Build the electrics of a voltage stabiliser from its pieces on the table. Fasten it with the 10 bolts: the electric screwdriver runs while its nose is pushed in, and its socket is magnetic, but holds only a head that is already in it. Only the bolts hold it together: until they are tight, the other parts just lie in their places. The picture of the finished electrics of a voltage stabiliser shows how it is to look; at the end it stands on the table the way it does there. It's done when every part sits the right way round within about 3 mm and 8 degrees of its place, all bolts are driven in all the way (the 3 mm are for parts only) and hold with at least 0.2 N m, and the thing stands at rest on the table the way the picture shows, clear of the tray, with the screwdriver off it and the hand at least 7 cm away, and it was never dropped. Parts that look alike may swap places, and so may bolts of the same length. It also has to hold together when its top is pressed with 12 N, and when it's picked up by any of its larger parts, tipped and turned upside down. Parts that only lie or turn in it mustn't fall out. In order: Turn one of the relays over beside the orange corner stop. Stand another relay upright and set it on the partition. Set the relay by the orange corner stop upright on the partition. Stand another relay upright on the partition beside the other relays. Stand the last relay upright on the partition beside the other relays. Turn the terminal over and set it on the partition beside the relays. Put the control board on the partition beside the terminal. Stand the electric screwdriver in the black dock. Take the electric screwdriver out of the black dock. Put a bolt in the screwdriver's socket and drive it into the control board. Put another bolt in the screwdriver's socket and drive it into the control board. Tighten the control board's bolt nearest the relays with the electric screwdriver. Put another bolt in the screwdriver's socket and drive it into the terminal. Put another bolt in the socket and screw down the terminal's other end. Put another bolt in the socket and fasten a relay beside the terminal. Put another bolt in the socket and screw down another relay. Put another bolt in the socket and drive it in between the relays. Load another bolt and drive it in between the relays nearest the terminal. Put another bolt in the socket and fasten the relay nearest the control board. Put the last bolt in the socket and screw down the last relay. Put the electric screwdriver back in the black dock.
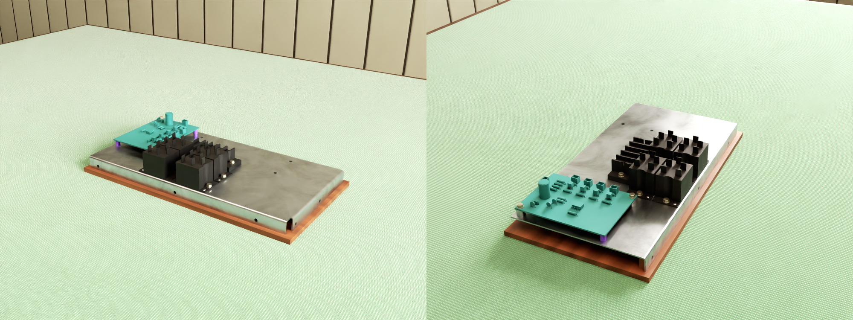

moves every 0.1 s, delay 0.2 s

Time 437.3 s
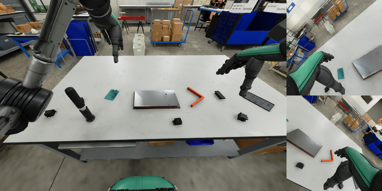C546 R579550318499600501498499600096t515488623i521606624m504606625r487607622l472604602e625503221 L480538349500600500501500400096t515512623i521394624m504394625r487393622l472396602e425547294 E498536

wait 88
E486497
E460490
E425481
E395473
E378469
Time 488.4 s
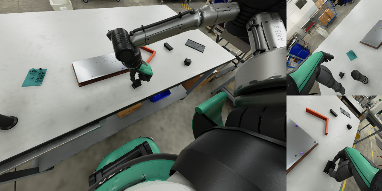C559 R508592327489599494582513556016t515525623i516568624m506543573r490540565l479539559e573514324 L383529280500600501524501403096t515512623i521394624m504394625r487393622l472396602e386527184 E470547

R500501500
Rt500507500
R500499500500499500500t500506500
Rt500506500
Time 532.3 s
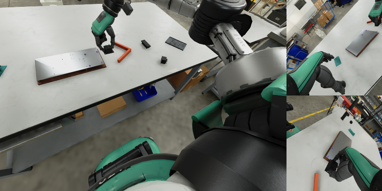C560 R471578362509599506414511450017t515526624i516570626m506545564r490543556l478542551e553524328 L383529279500600501524501403096t515512623i521394624m504394625r487393622l472396602e385526184 E470547

B495490500
B495490500
B495490500
B495491500
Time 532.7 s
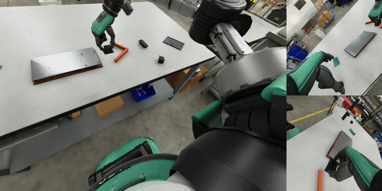C560 R471578362509599506414511450017t515526624i516570626m506545564r490543556l478542551e554524328 L383529279500600501524501403096t515512623i521394624m504394625r487393622l472396602e386526184 E470547

B495491500
B496492500
B496492500
Rt500501499 B497493500
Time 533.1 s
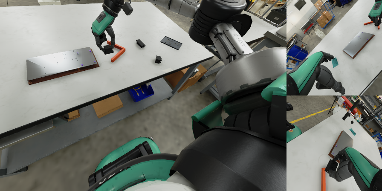C560 R471578362509599506414511450017t515526624i516570626m506545564r490543556l478542551e553524328 L383529279500600501524501403096t515512623i521394624m504394625r487393622l472396602e385526184 E470547

B497494500
Ri500499499 B498495500
B498496500
Rt500501500 B499497500
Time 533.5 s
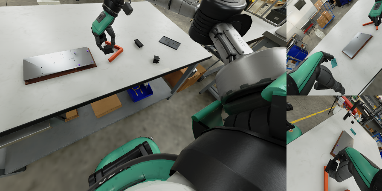C560 R471578362509599506414510450017t515526623i516570625m506545564r490543556l478542551e553524328 L383529279500600501524501403096t515512623i521394624m504394625r487393622l472396602e385526184 E470547

hold
hold
hold
hold
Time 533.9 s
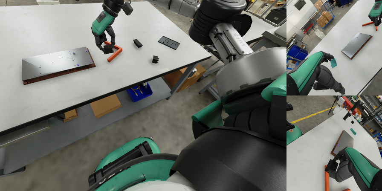C560 R471578362509599506414510450017t515525624i515570625m506545564r490543556l478542551e554524328 L383529279500600501524501403096t515512623i521394624m504394625r487393622l472396602e386526184 E470547

hold
Rt500501501i500499501
hold
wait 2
Ri501499499
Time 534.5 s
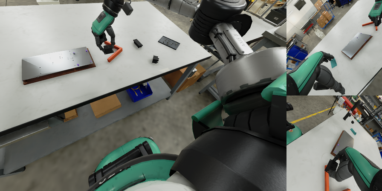C560 R471578362509599506414510450018t515525624i515571626m506545564r490543556l478542551e554524328 L383529279500600501524501403096t515512623i521394624m504394625r487393622l472396602e386526184 E470547

hold
Rt500502499
hold
hold
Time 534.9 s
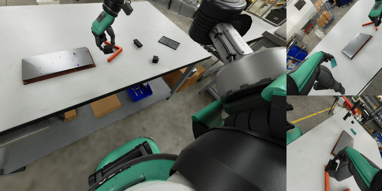C560 R471578362509599506414510450017t515525625i516570625m506545564r490543556l478542551e554524328 L383529279500600501524501403096t515512623i521394624m504394625r487393622l472396602e386526184 E470547

hold
R507500501501498501500t500492500i499505500m500499503r500498502l500499503
R517501502503495502500t500490500i499506500m500499506r500499505l500499504
R530501504504492504500t500490500i499506500m500499507r500499505l500499504
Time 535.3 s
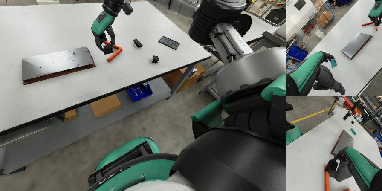C560 R471578362508599506414510450017t515526624i516571625m506545564r490543557l478542551e554524328 L383529279500600501524501403096t515512623i521394624m504394625r487393622l472396602e386526184 E470547

R539501504505489506500t500496500m500500506r500499506l500499504
R544501505506486507500i500501500m500500504l500499504
R544501504507485508500m500500503r500499503l501499504e540503491
R543501504506484509500r500500502
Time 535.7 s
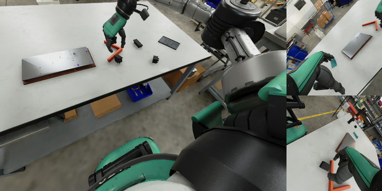C560 R484578364500599514421509440030t515516624i515577625m506543572r490541563l478540556e565525327 L383529279500600501524501403096t515512623i521394624m504394625r487393622l472396602e386526184 E470547

R541500504506484509500l500499501
R540501505505484509500
R539500506504484509500
R540501507504484510500
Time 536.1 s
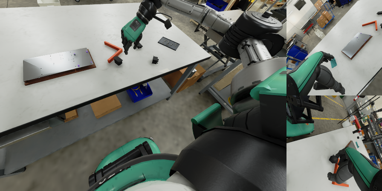C559 R501580366484596522436506424029t515516624i515577625m506543574r490541566l479539559e581528323 L383530280500600501524501403096t515512623i521394624m504394625r487393622l472396602e386526184 E470547

R541502507504484510500
R542502507503484510500
R543502506502484510500e513501493
R543502507502485510500
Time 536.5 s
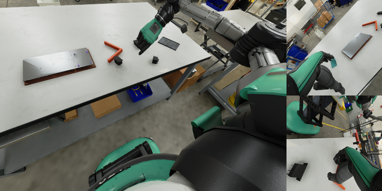C559 R517580369465591521455503411029t515516624i515577625m506543574r490541566l478539559e591531318 L383529280500600501524501403096t515512623i521394624m504394625r487393622l472396602e386526184 E470547

R542503508502486509500
R537505507501488508500
R530509505500490506500
R519513503500494504500
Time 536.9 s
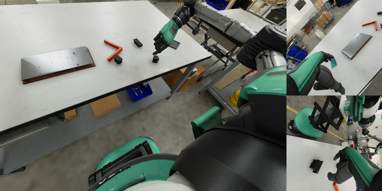C560 R535580371448584515474501403029t515516624i515577625m506543574r490541566l478539559e596531314 L383528279500600501524501403096t515512623i521394624m504394625r487393622l472396602e386526184 E470547

R508515501
R502512500
R500505500500500499500
hold
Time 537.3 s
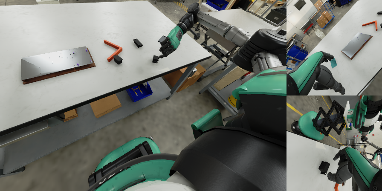C560 R541585372442581510481499402029t515516624i515577625m506543574r490541566l478539559e596533315 L383528279500600501524501403096t515512623i521394624m504394625r487393622l472396602e386526184 E470547

hold
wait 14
R499502500
R496510500t500505500i500495500m500500499
R493518501t501512499i501489499m500500497r500500497l501501498
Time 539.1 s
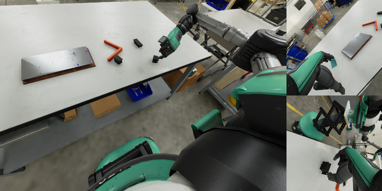C560 R541586372443581511481500402029t515516624i515577625m506543574r490541566l478539559e595533315 L383528279500600501524501403096t515512623i521394624m504394625r487393622l472396602e386526184 E470547

R492520501t502518497i502483497
R493517501t500497500i500503500m500500501r500500501l500500501e493502504
R494514501t500492501r500500502
R494514501t501500501i499500501
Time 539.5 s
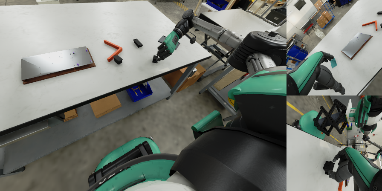C560 R539592372443581510481499402015t515526623i516567624m506543572r490541564l479540558e593535316 L383528279500600501524501403096t515512623i521394624m504394625r487393622l472396602e386526184 E470547

Rt501510499i501489499m500500498r500500498l500500498
Rt501518497i501482497m500500497r500500497l501500497
R501499499t501516496i502485496m500500497
Rt501516496i502484496m500500497r500500497l501501497
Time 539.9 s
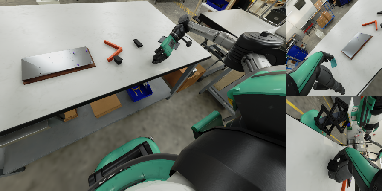C560 R537597373443582510481499402018t515524624i516569625m506543573r490541565l478539559e591536317 L383529279500600501524501403096t515512623i521394624m504394625r487393622l472396602e386526184 E470547

Rm500500497r500500497
R500500500m500500497l500500498
Rm500500497r500501497l500500498 L500500500
Rm500500497l500500498
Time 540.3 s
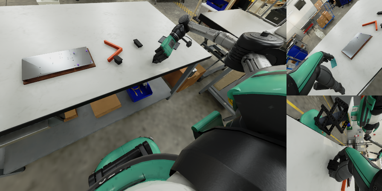C560 R537596373443581511481500402015t515526624i515567625m507543569r490541561l479540555e591536317 L383529279500600501524501403096t515512623i521394624m504394625r487393622l472396602e386526184 E470547

Rm500500497r500501497l500501498
Rl500501498
Rm500501498r500501498
Rl500501499
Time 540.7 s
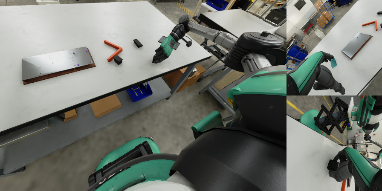C560 R537596373443581510481499402015t515526624i515567625m507543564r490542557l479541552e591536317 L383529279500600501524501403096t515512623i521394624m504394625r487393622l472396602e386526184 E470547

R501500499m500501499r500501499
hold
Rt502516496
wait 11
R500497500500501499500
R500490500500503498500
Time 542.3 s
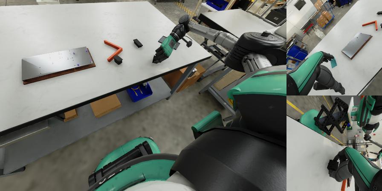C560 R537596373443581510481499402015t515526624i515567625m507545563r490543556l478542551e591536317 L383529279500600501524501403096t515512623i521394624m504394625r487393622l472396602e386526184 E470547

R500482500499506497500
R500481499498511494500
R498483499497515491500
R495485499497516490500
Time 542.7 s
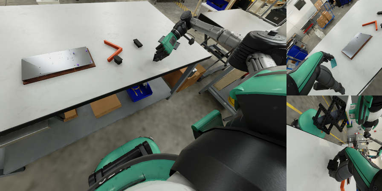C560 R537592373447584513475499403015t515526624i516567625m507545563r490543556l478542551e593535316 L383529279500600501524501403096t515512623i521394624m504394625r487393622l472396602e386526184 E470547

R492487498496516490500
R489489496496516491500
R488492495495516492500
R488494496495516492500
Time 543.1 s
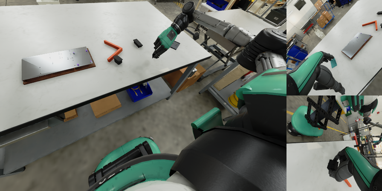C560 R535586372464591519453500412015t515526624i516567625m507545563r490543556l478542551e597532314 L383529279500600501524501403096t515512623i521394624m504394625r487393622l472396602e386526184 E470547

R488496496494516492500
R488497497493516492500
R487497497493516492500
R488498497493516493500e496494503
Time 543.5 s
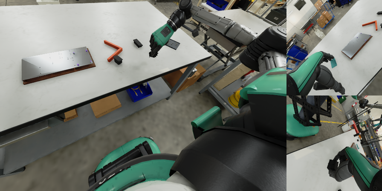C560 R531584371478596519436500423015t515526624i516567625m507545563r490543556l478542551e598531313 L383529279500600501524501403096t515512623i521394624m504394625r487393622l472396602e386526184 E470547

R489499496492516494500
R489498497492516494500
R488499497492516494500
R488500498491516495500
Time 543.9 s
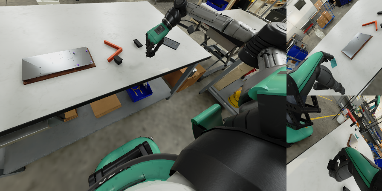C560 R526584369493599510418500443015t515526624i516567625m507545563r490543556l478542551e596529315 L383529279500600501524501403096t515512623i521394624m504394625r487393622l472396602e386526184 E470547

R489500497491516495500
R490500497491516496500
R490500498491517497500
R490501499490516497500
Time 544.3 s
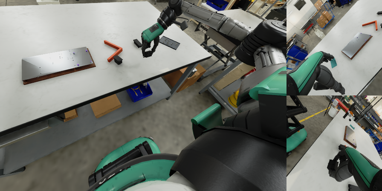C560 R522584367502600498407501463015t515526624i516567625m507545563r490543556l478542551e593529316 L383529279500600501524501403096t515512623i521394624m504394625r487393622l472396602e386526184 E470547

R489500499490516498500
R490500498490516498500
R491500497490516499500
R492500498490516499500
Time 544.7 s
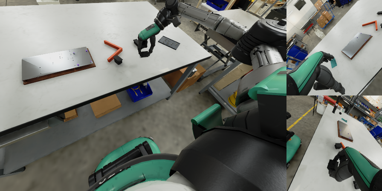C560 R517584366503598483401501486015t515526624i516567625m507545563r490543556l478542551e591529318 L383529279500600501524501403096t515512623i521394624m504394625r487393622l472396602e386526184 E470547

R492500498490516500500e500498500
R491500498490516501500
R491500498490516502500
R491501498490516502500
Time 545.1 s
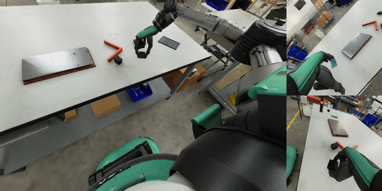C560 R514584365500595469400502507015t515526624i516567625m507545563r490543556l478542551e591529318 L383529279500600501524501403096t515512623i521394624m504394625r487393622l472396602e386526184 E470547

R492500498490516502500
R492500498490517503500
R492501497490517504500t502515496
R491501497491516504500
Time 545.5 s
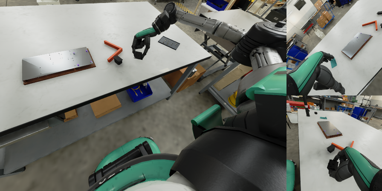C559 R509584363487589455405502532015t515526624i516567625m507545563r490543556l478542551e592530317 L383529279500600501524501403096t515512623i521394624m504394625r487393622l472396602e386526184 E470547

R491500497491516505500
R490501497491516506500
R490501496491516506500
R491501496492516506500
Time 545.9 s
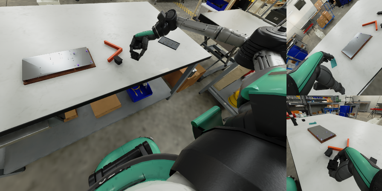C559 R504584362470580449416502554015t515526624i516567625m507545563r490543556l478542551e595531315 L383529279500600501524501403096t515512623i521394624m504394625r487393622l472396602e386526184 E470547

R491502496493516507500
R491503495493516507500e510499493
R490503495493516508500
R489504495493517508500
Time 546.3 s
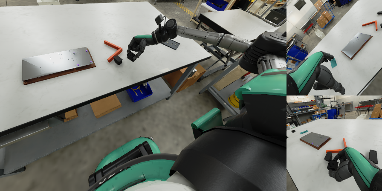C559 R499585361450571450430502571015t515526624i516567625m507545563r490543556l478542551e599533312 L383529279500600501524501403096t515512623i521394624m504394625r487393622l472396602e386526184 E470547

R489507494494515508500
R492512495496512507500
R494517496497509505500
R497518497
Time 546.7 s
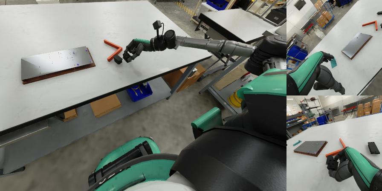C560 R494586359433560457447502585015t515526624i516567625m507545563r490543556l478542551e602533309 L383528279500600501524501403096t515512623i521394624m504394625r487393622l472396602e386526184 E470547

R498515497
hold
R500502500
hold
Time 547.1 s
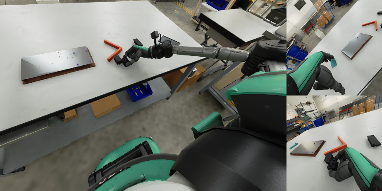C560 R492593357428557459452503588015t515526624i516567625m507545563r490543556l478542551e602536309 L383528279500600501524501403096t515512623i521394624m504394625r487393622l472396602e386526184 E470547

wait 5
R500501499
R500503500
R500504500
R500504499
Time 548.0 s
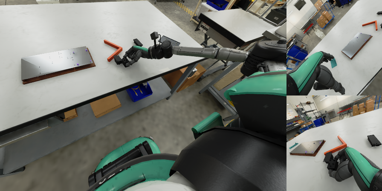C560 R493593358428557460452502588015t515526624i516567625m507545563r490543556l478542551e602536309 L383528279500600501524501403096t515512623i521394624m504394625r487393622l472396602e386526184 E470547

R500504499e500506498
R500504499
R500505500
R500506500
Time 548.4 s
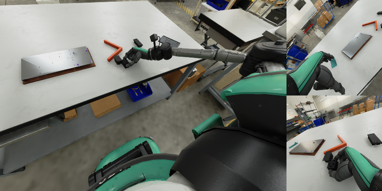C560 R492595358428557459452502588015t515526624i516567625m507545563r490543556l478542551e602537309 L383528279500600501524501403096t515512623i521394624m504394625r487393622l472396602e386526184 E470547

R500499499
L500499501
hold
hold
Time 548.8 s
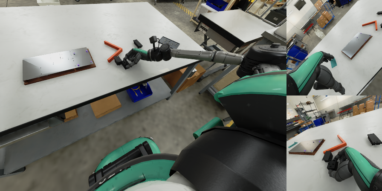C559 R492596358429558460452502588015t515526624i516567625m507545563r490543556l479542551e601539310 L383529280500600501524501403096t515512623i521394624m504394625r487393622l472396602e386526184 E470547

hold
hold
hold
hold
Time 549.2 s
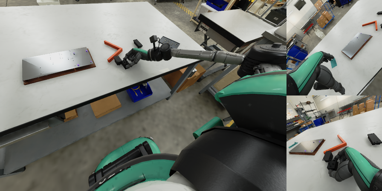C559 R492596358428557460452502588015t516526624i516567625m507545563r490543556l478542551e602539309 L383529279500600501524501403096t515512623i521394624m504394625r487393622l472396602e386526184 E470547

hold
hold
hold
R500500500
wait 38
Li499500500m500513500r500505501
Li496500500m500539491r500528499l501515506
Li495500500m501556468r501560477l505546502
Li496500500m502545454r502558452l507563477
Lm502522461r505532448l506546454
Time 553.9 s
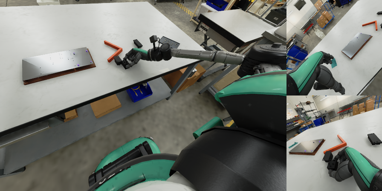C559 R492596358428557460452502588015t516526624i516567625m507545563r490543556l479542551e602539309 L383529279500600501524501403089t515512623i519395624m504423621r487413622l473405607e386526184 E470547

Lr503507469l504517460
Lr500501493l501501482
Lm500500498r500500498l500499494
Lr499500498l500499496
